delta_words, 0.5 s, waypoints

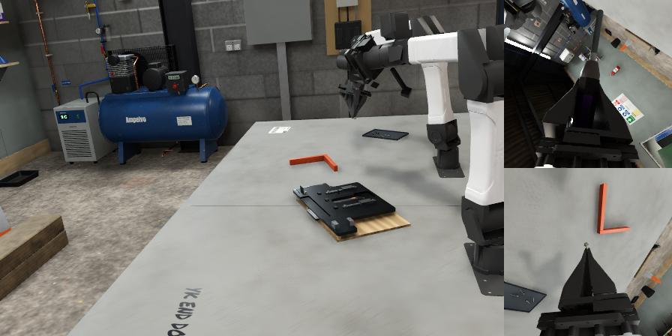R 306 392 1612, -38 91 -16, -85 -41 -32, 2. L 263 215 1336, -51 17 84, -69 51 -52, 30. Camera 540, -3 32 95, 100 10 0

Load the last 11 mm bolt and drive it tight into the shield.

R left 22 up 39 near 96 tipnear 18 cw 17 tipleft 2 close 2 L left 1 down 1 away 3 tipaway 1 close 10
